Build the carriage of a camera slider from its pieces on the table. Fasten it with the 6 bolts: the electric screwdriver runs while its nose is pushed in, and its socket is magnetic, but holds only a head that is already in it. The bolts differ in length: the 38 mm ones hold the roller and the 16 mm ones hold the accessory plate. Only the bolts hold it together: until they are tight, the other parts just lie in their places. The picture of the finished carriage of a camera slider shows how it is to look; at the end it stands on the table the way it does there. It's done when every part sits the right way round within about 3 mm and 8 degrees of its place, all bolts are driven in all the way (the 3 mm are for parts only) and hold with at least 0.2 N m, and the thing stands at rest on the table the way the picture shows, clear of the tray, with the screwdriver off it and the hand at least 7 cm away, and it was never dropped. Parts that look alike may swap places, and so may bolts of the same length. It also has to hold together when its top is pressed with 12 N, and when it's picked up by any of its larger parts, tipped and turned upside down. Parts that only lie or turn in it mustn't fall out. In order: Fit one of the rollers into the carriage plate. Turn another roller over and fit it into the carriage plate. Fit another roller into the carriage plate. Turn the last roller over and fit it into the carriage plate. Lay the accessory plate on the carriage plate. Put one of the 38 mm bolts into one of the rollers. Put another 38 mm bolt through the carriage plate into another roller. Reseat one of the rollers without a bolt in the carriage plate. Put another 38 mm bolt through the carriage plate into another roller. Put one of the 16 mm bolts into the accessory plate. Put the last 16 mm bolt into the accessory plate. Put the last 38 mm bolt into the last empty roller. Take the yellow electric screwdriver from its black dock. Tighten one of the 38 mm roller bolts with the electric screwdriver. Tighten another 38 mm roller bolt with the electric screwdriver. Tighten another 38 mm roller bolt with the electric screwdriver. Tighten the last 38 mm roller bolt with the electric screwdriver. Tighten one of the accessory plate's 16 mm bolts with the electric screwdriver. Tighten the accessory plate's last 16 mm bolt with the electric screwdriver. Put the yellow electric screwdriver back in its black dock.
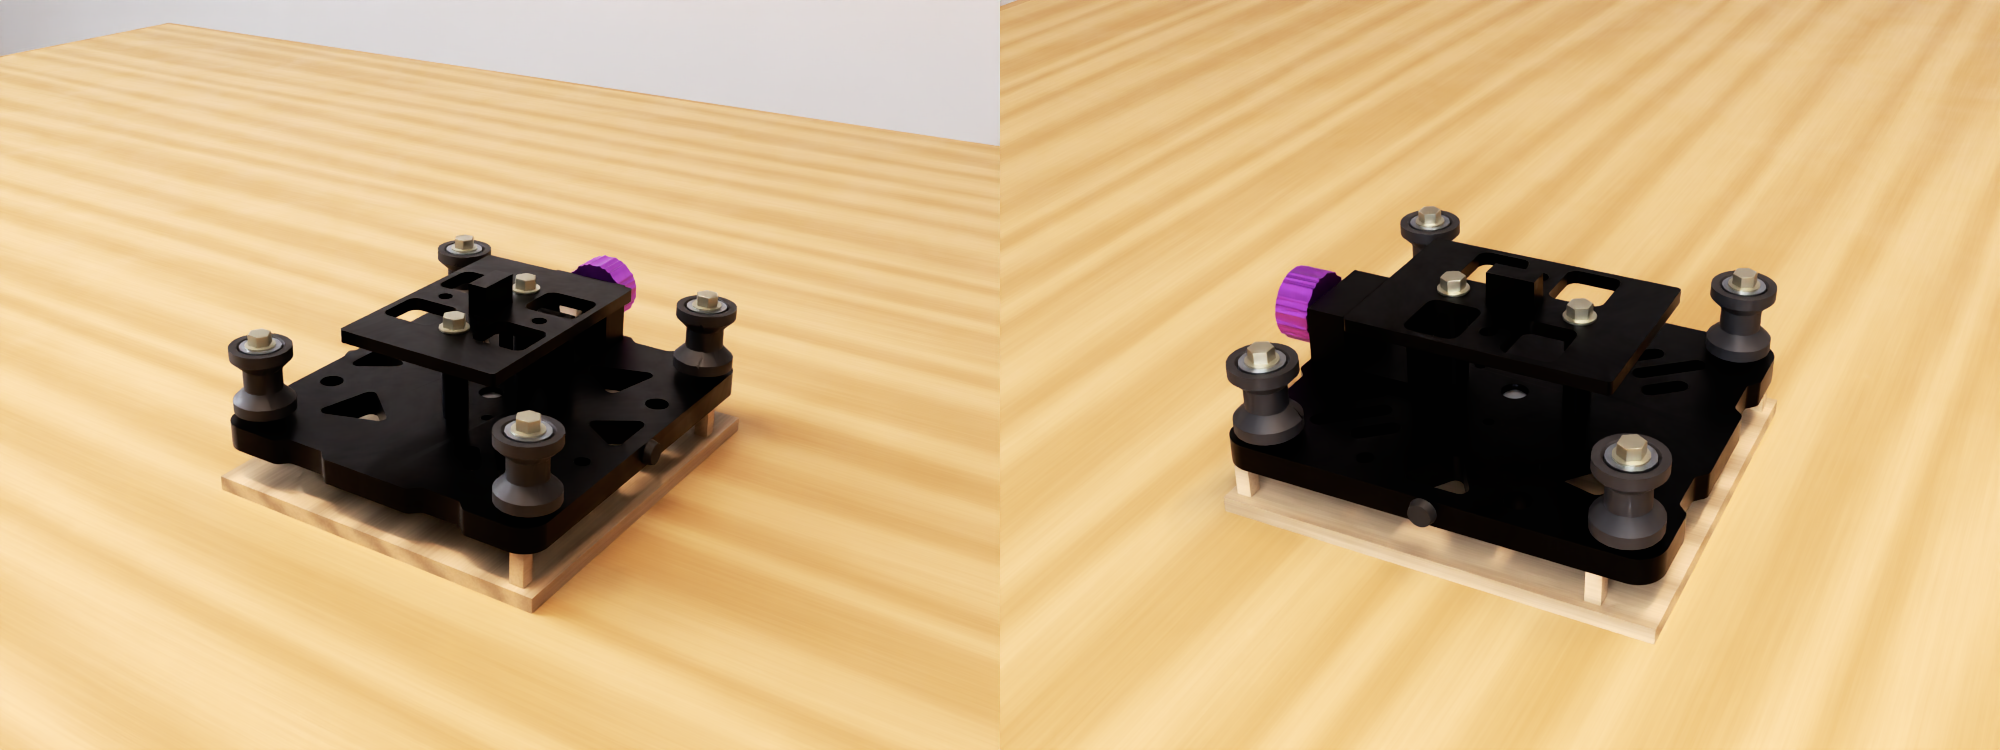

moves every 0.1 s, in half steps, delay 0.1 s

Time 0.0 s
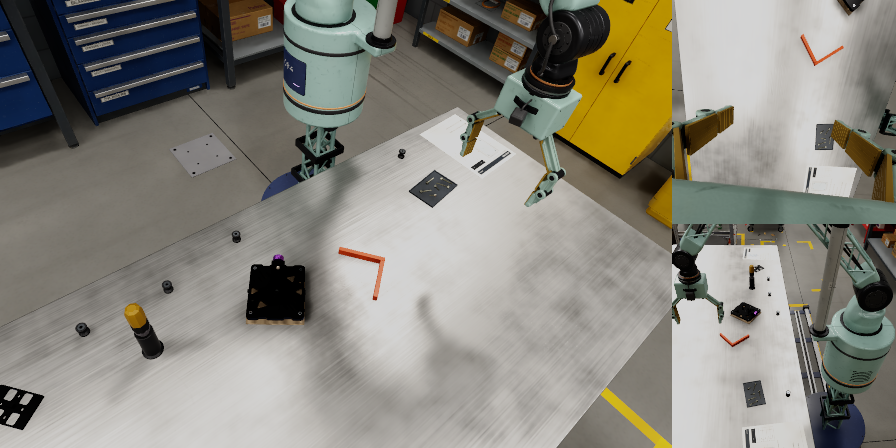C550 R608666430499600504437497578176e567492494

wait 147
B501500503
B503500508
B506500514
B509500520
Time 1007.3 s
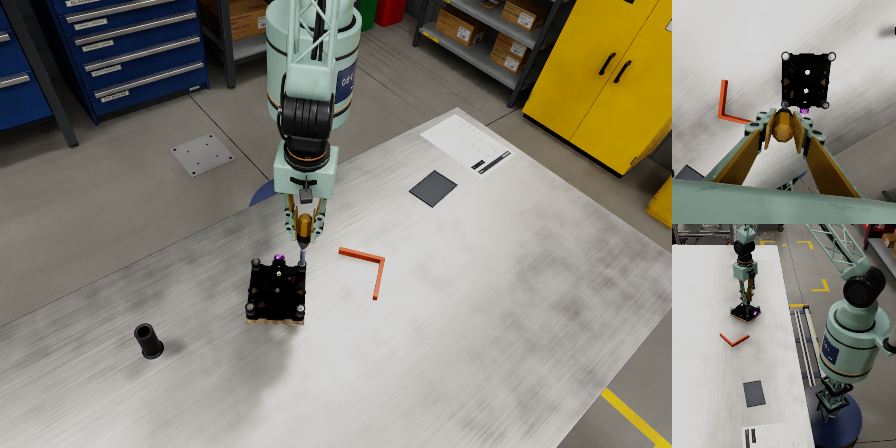C550 R500704414499600505400499509032e501509451

R501508502
R501506502
hold
hold
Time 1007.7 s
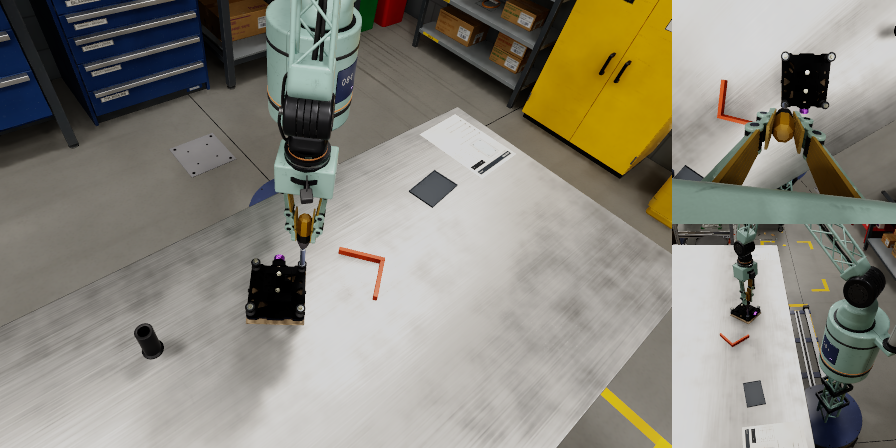C550 R501704414499600504400499509032e501508451

R502508499
R502506499
hold
R501506502
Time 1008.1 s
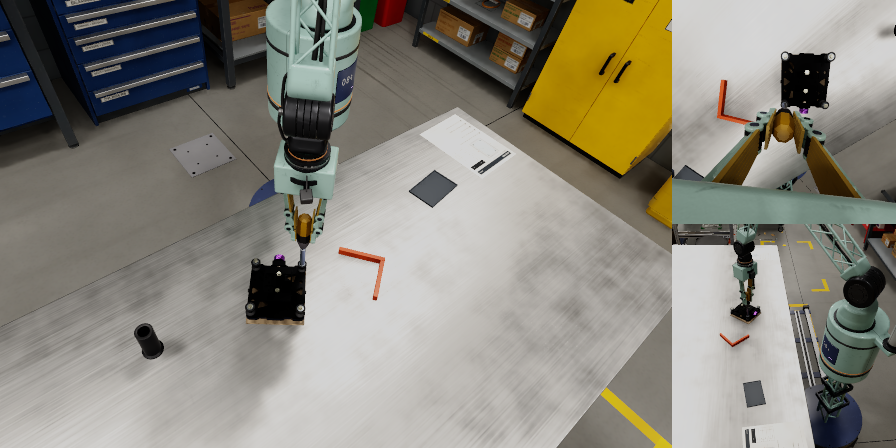C550 R500704414499600505400498509032e501509451

hold
hold
hold
hold
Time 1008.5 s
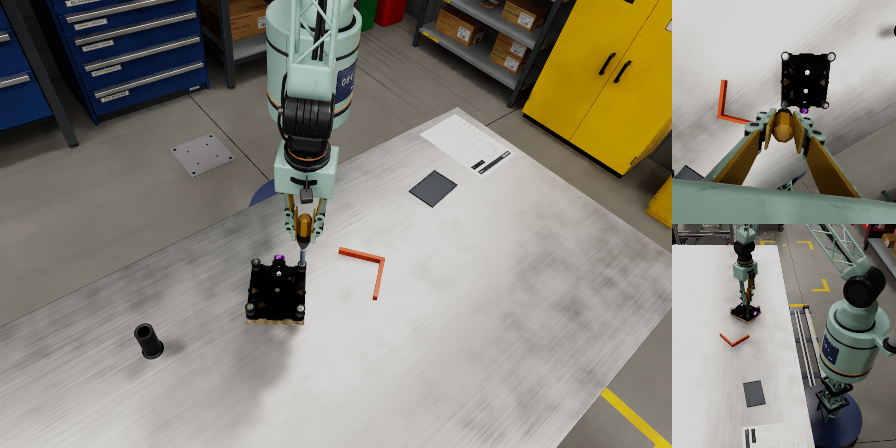C550 R500704414499600504400498509032e501509451

R501506502
hold
hold
hold
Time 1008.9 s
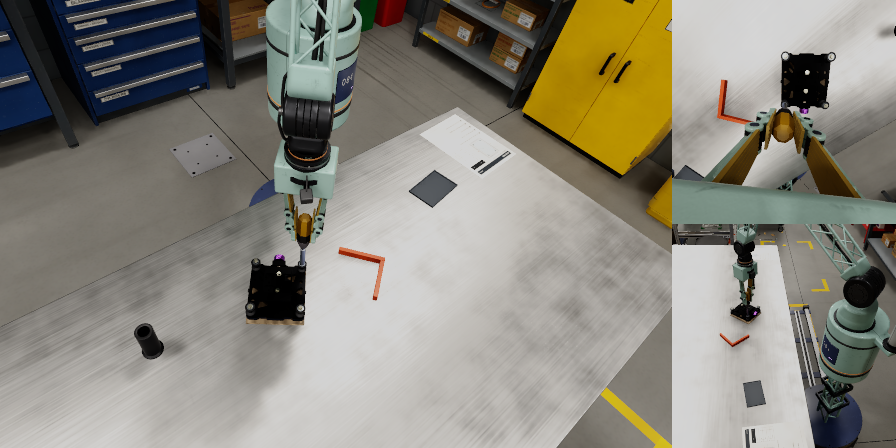C550 R500704414499600504400498509032e501509451

hold
R501508502
hold
R501504502
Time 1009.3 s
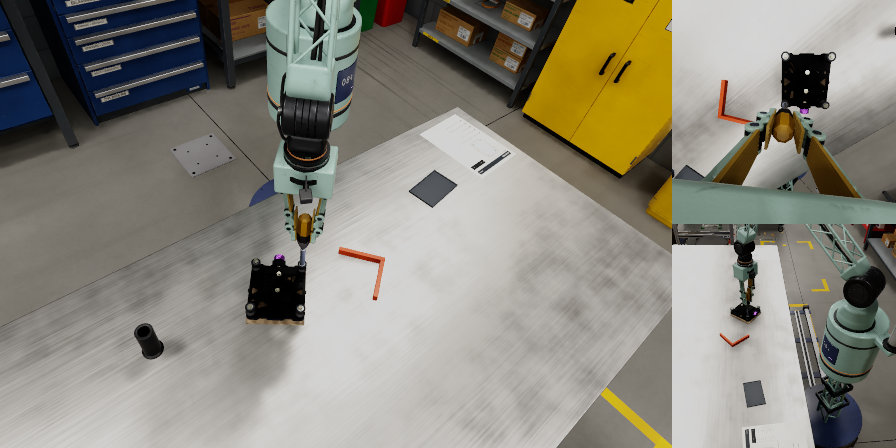C550 R500704414499600504400499509032e501509451

R500504500
hold
hold
hold
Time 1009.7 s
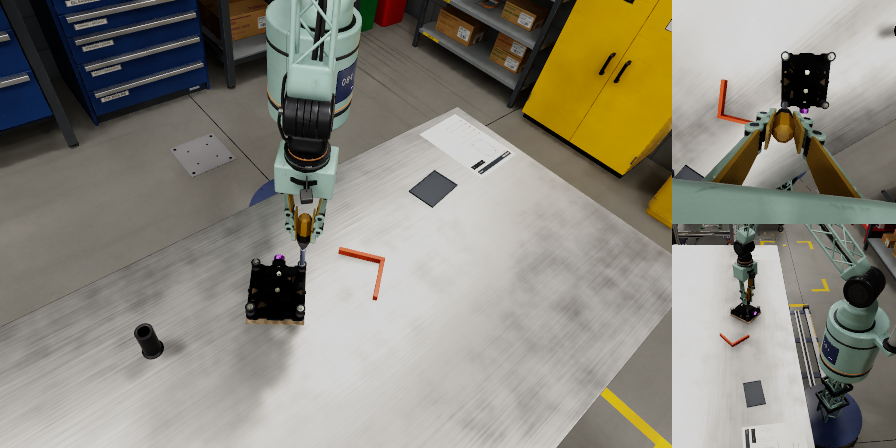C550 R501704414499600505400498509032e501509451

hold
hold
hold
hold
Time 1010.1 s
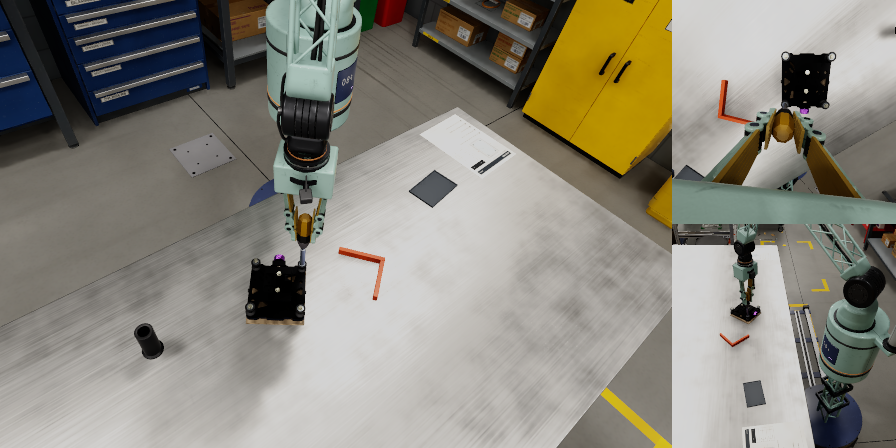C550 R500704414499600505400499509032e501509451

hold
hold
R501506502
hold
